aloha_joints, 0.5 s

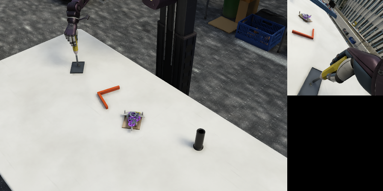R joints 42 54 -58 96 74 -43 -14, 509 -183 175, 4 8 -100, 71 70 9, 22, tips 13 14 104, 20 47 105, 6 49 105, -8 36 47, -18 35 43. Torso joints 772. Base. Camera 1107 1311 1164, -44 -60 -66, -81 59 1
[0.735, 0.951, -1.007, 1.677, 1.292, -0.755, -0.249, 0.27, 0.013, 0.014, 0.104, 0.020, 0.047, 0.105, 0.006, 0.049, 0.105, -0.008, 0.036, 0.047, -0.018, 0.035, 0.043, 0.772, 0.000, 0.000, 0.000]

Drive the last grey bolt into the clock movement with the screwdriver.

[0.719, 0.955, -1.009, 1.681, 1.284, -0.741, -0.249, 0.08, 0.013, 0.025, 0.102, 0.019, 0.043, 0.104, 0.005, 0.040, 0.101, -0.008, 0.037, 0.047, -0.018, 0.035, 0.043, 0.772, 0.000, 0.000, 0.000]
